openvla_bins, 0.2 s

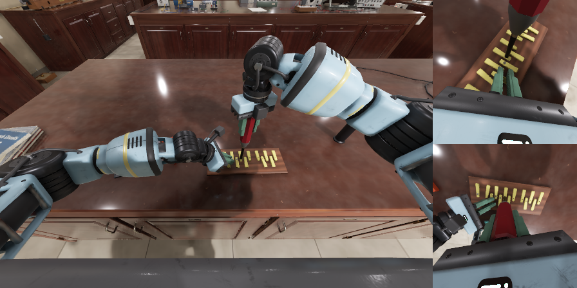R 100 -46 470, 0 65 76, 93 -28 24, 33. L 51 60 564, 65 25 71, 38 71 -59, 9. Base. Head 0 50. Camera 509, 0 -64 -77

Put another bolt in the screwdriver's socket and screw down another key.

128 128 128 128 128 128 0 128 128 128 128 128 128 22 128 128 128 128 128
